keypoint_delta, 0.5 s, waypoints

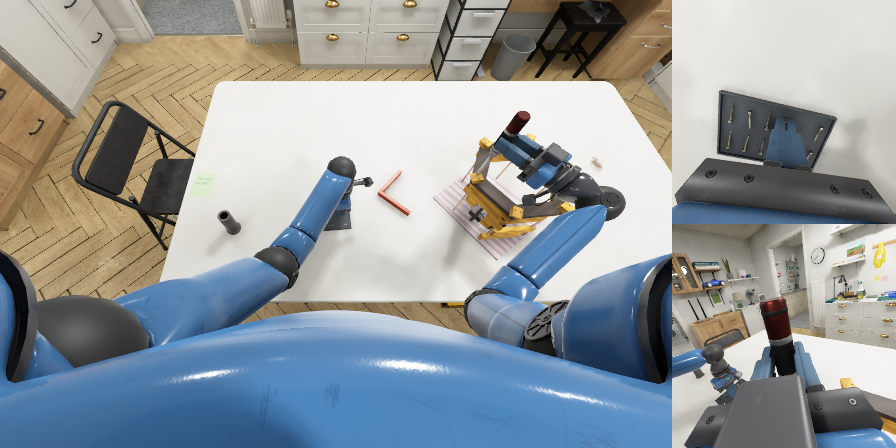R 398 483 451, -65 -1 76, 76 -1 65, 30. L 15 811 442, 0 100 -1, 15 -1 -99, 2. Base. Head 0 64. Camera 826, 0 90 44, 100 0 0

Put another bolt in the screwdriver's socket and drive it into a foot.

R501506501522501520477502481 L506474499513500506514500497 B500500500 E501500
